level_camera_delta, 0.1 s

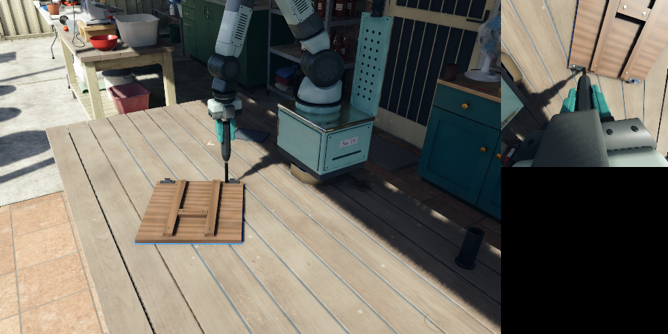R -78 545 1154, 0 100 -1, -91 -1 -41, 29. Camera 729, 0 49 87, 100 0 0

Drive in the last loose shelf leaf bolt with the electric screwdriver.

R505489501500500500471
